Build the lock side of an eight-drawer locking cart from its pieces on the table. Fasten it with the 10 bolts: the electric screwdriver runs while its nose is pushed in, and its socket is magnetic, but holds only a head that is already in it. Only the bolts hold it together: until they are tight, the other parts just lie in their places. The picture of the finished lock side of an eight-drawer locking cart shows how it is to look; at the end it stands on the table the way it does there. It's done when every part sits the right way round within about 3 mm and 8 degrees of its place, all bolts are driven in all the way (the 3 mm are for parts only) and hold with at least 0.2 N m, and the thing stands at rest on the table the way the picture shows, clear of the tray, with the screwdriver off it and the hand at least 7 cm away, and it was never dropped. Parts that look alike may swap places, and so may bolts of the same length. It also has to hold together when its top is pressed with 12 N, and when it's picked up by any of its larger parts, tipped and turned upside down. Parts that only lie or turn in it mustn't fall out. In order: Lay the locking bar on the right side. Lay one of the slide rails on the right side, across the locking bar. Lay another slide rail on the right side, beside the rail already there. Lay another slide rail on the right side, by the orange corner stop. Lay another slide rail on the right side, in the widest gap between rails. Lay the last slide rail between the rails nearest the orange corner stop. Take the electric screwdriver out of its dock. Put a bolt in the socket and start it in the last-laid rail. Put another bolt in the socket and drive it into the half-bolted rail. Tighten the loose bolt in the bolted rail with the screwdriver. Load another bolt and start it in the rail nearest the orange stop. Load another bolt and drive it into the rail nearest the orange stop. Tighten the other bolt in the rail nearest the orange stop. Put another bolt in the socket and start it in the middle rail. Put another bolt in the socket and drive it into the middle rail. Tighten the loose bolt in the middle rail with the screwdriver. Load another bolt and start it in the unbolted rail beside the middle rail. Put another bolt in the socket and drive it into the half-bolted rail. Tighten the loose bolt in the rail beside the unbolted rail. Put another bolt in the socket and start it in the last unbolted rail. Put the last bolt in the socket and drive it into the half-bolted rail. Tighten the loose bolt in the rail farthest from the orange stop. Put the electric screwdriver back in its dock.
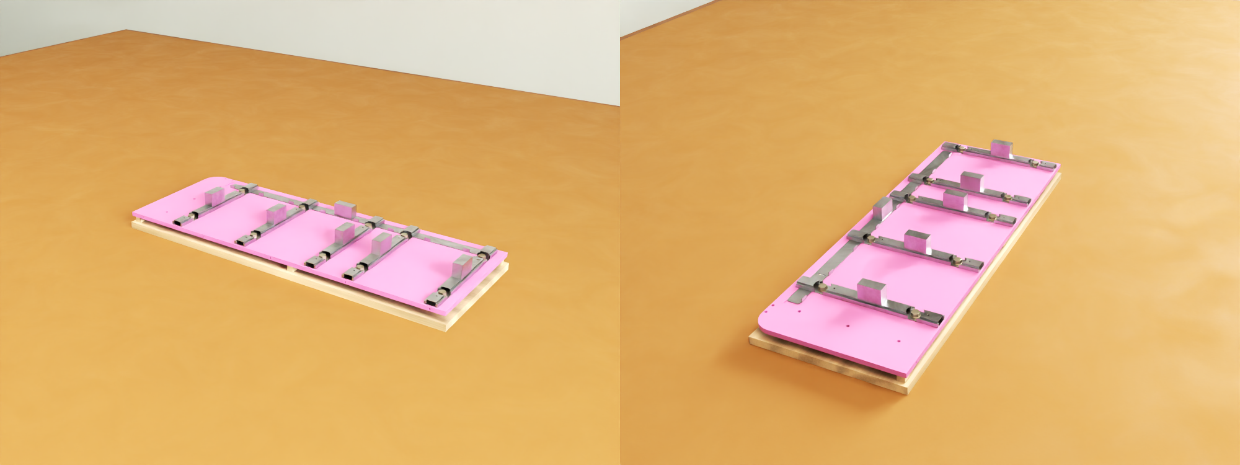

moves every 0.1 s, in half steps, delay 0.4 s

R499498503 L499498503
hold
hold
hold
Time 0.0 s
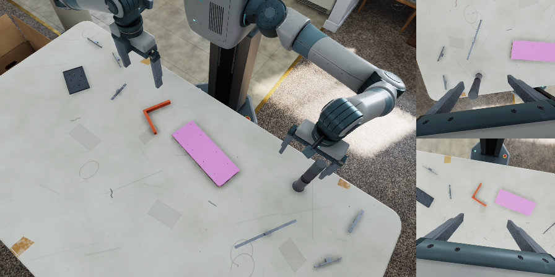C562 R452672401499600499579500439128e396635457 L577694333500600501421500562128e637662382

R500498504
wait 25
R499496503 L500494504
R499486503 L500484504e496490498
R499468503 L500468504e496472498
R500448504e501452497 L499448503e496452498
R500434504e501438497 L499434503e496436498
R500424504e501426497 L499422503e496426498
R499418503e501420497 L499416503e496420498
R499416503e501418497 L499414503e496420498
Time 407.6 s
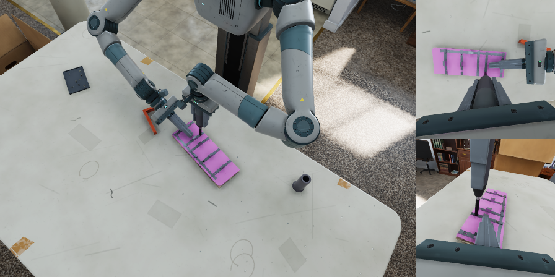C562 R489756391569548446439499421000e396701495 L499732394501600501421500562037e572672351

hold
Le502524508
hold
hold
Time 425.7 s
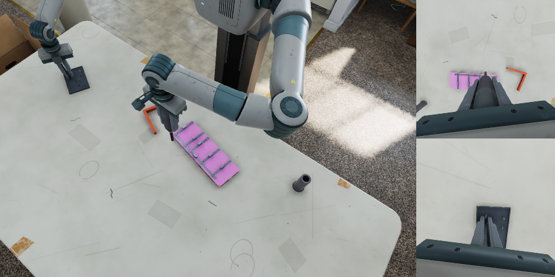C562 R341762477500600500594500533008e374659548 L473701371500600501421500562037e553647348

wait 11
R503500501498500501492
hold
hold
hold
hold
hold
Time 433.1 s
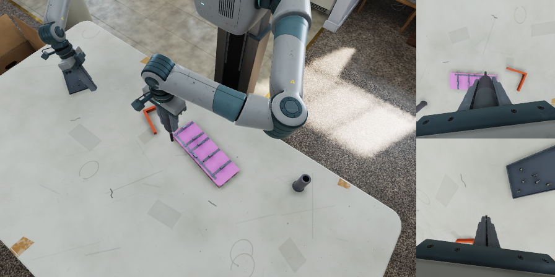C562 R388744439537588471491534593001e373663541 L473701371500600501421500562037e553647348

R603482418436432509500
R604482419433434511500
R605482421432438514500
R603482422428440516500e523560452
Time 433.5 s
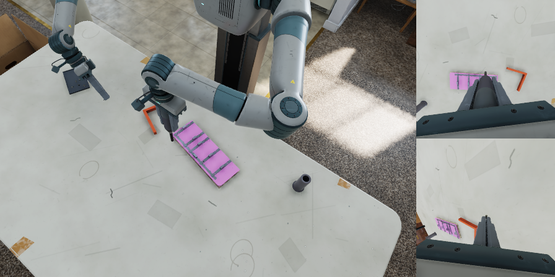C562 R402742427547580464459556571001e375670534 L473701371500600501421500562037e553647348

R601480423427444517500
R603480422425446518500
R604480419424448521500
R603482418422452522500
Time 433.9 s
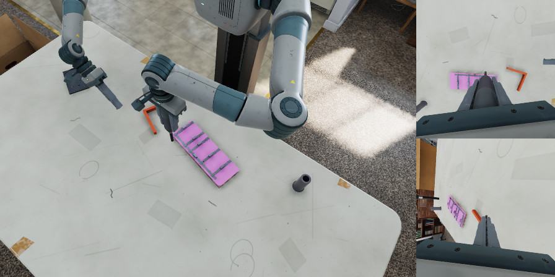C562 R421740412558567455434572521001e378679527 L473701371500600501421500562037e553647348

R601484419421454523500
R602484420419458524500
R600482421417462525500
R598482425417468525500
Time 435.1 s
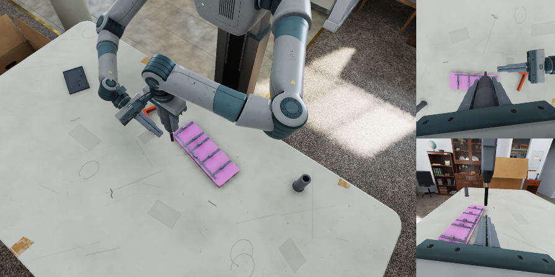C562 R464733377576528441438504422001e404712501 L473701371500600501421500562037e553647348

R513500495
hold
hold
R503498501
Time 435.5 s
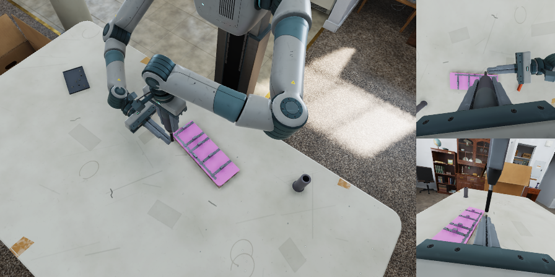C562 R471734372576526440438499421001e408714496 L473701371500600501421500562037e553647348

hold
hold
hold
hold
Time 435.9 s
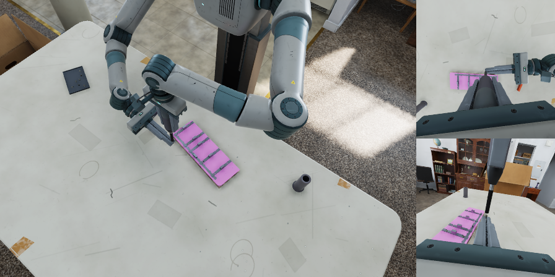C562 R472735371576526440438499421001e408715495 L473701371500600501421500562037e553647348

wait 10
L501496502
L501498502
L503502501
L503504501
L503506501
L501506502
L501504502
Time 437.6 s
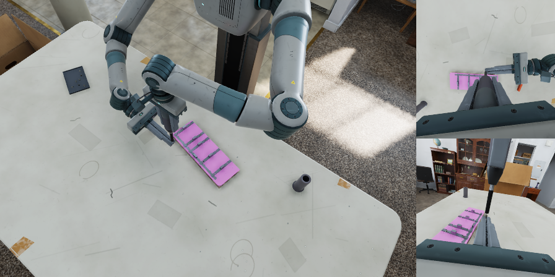C562 R473735371576526440438499421001e408715495 L473701371500600501421500562037e553647348

L501504502
L501504502
L503506501
hold
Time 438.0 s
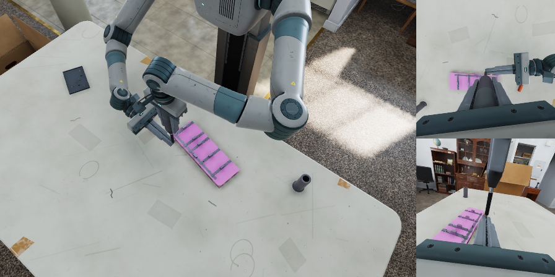C562 R473735371576526440438499421001e408715495 L473703371500600501421500562037e554648348

hold
hold
L502502503
hold
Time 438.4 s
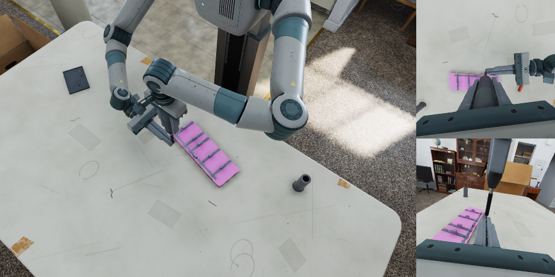C562 R473735371576527440438499421001e408714495 L473704370500600502421499562037e554649348

hold
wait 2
R501492502496500498500
R501494502495500496500 L502502503
R501494502492500491500 L504504502
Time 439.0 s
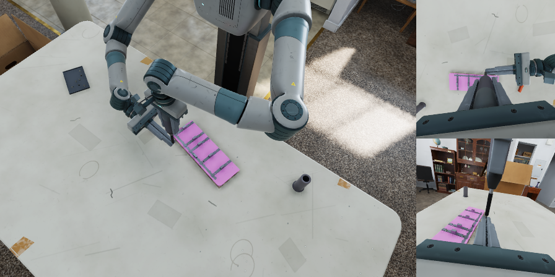C562 R473735371576527440438499421001e408714495 L473704370500600501421499562037e554649348

R503496501488500484500 L504508502
R503496501484500479500 L503510501
R504496500482500476500
R504494500482500476500
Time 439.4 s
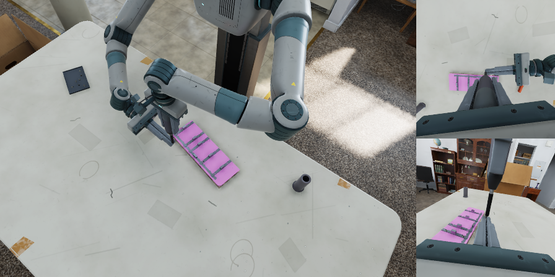C562 R473735371576525440438499421001e409715495 L473704370500600501421499562037e554649348

R504494502484500479500
R504492502487500485500
hold
L502498503
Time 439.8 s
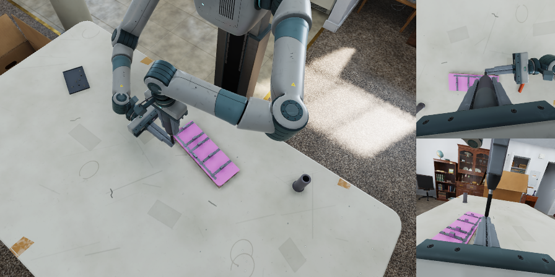C562 R473735370578511439438499421001e417722497 L473705370500600501421499562037e554650348

L500494504
L500492504
hold
hold
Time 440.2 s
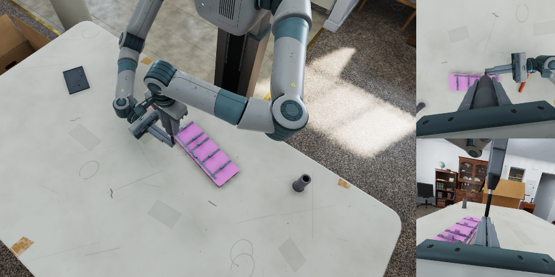C562 R473735370579503438438499421001e422725497 L473705370500600501421499562037e554649348

hold
R501498502499500498500
hold
hold
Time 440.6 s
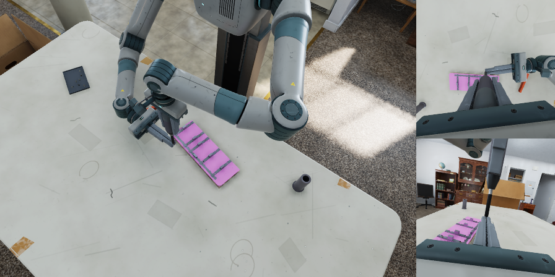C562 R473735370579503438438499421001e422725497 L473704370500600501421500562037e554649348

hold
hold
hold
R502498503500500500514
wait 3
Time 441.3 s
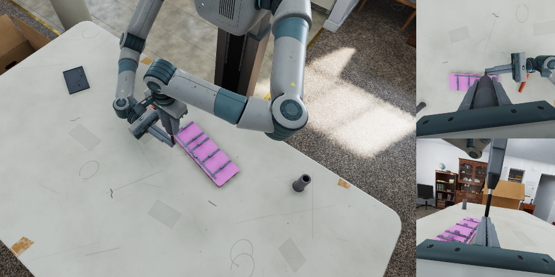C562 R473735370579502438438499421001e422725497 L473704370500600501421500562037e554649348

hold
hold
hold
hold
hold
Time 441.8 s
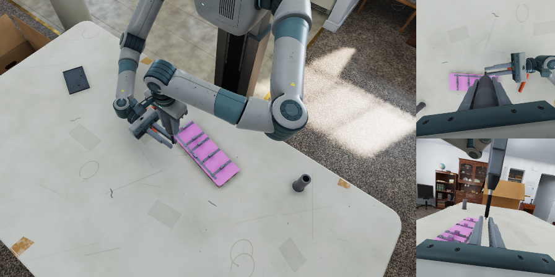C562 R473735370579502438438499421015e422725497 L473705370500600501421500562037e554649348

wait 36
Re487490494
Re467476491
Re447460489
Re438452485
Re439446482
Re443446477
Re449446476
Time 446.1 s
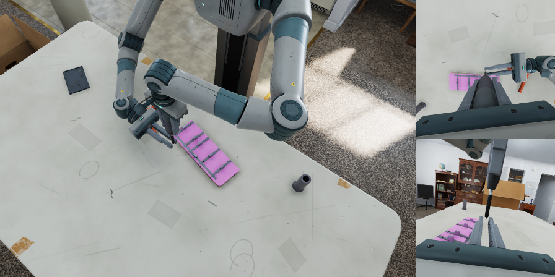C562 R474735370579502439439499421015e418723496 L473705370500600501421500562037e554649348

Re455446473
Re458446471
Re461446469
Re465446467
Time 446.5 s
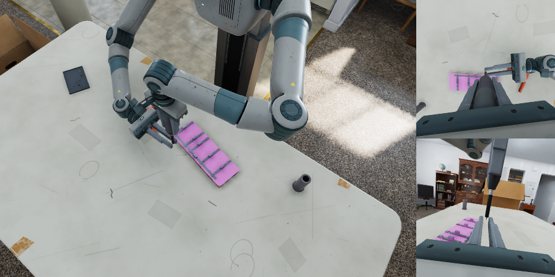C562 R474735370579502439439499421015e409714494 L473705370500600501421500562037e554649348

Re469448467
Re473448465
Re476448463
Re478446462
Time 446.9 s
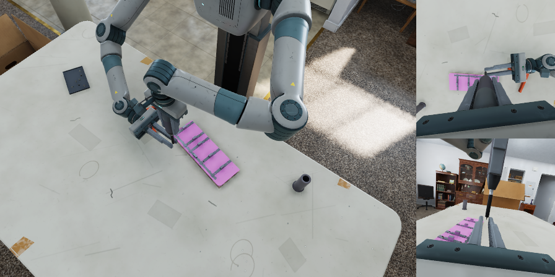C562 R474735370579502439439500421015e402706490 L473705371500600501421500562037e554649348

Re481446460
Re485446458
Re488446456
Re492444454
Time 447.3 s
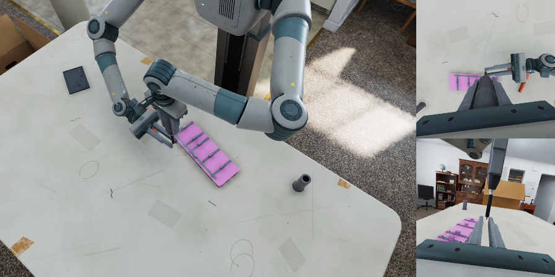C562 R474735371579502439439500421015e397697486 L473705371500600501421500562037e554649348

Re493444451
Re498442448
Re500450452
hold
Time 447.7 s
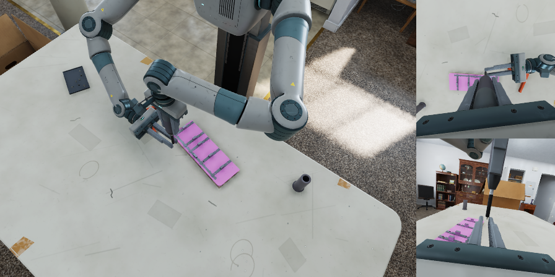C562 R474735371579502439439500421015e395689480 L473705371500600501421500562037e554649348

hold
hold
hold
hold
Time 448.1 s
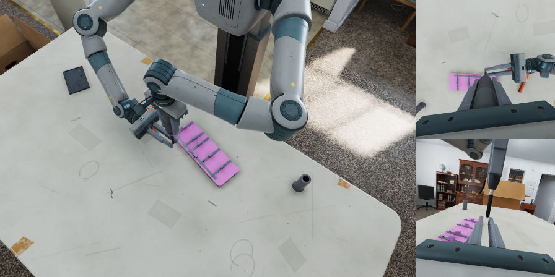C562 R474735371579502439439500421015e394680473 L473705370500600501421500562037e554649348

R501498502
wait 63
R498498504
R490498510
R480500518e494506517 L501492502
R471500526 L501482502
R468502528 L502476503
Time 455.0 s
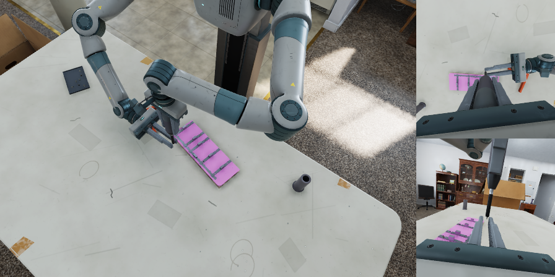C562 R474735371579502439439500421015e394680473 L473705370500600501421500562037e554649348

R474500522 L503478505
R486500515 L506490515
L513504530
R502500508501498502500 L523518552
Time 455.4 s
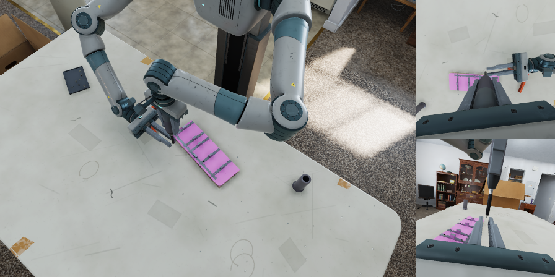C562 R471735373579502439439500421015e392680476 L473704370500600501421500562037e554648348

R511500515502496508500e495496503 L533532578
R521504532507492517484 L541540599
R535512556515486526500 L544548613
R549518580522478538500e470424496 L545548617
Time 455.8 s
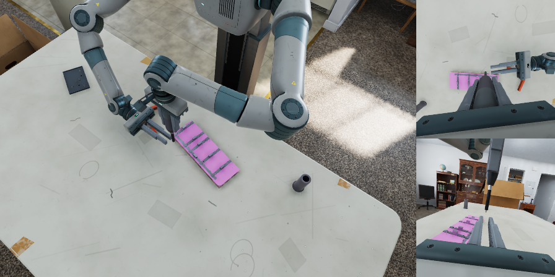C562 R468736375579502439439500421015e391680478 L474703373500600501421500562037e554649348

R559526602528472549500 L544550616
R560528608529470550500 L540548606
R553532601527472547500 L535544588
R542538582522476538500 L528544565
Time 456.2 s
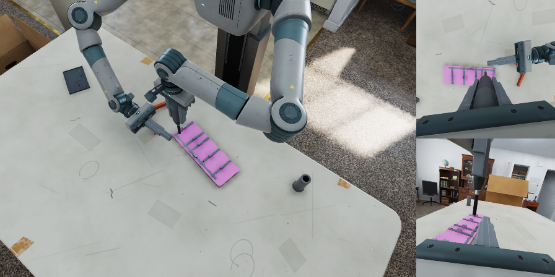C562 R472737380581512443443498418000e387674479 L480710388500600500421500562037e554655349

R526548554515484526500e523448443 L519548540
R515550533509490516500 L509546520
R507546517 L504536507
R504532507 L501520502
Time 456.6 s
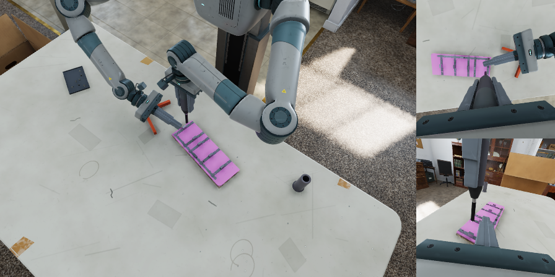C562 R481743398581543461457498410000e385657474 L487719405500600501421500562037e550662351

L501510502
hold
hold
L501498502
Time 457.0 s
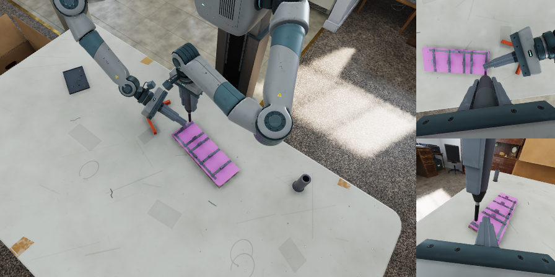C562 R483750402580550466461499408000e388657469 L488726407500600501421500562037e551667352

hold
hold
hold
hold
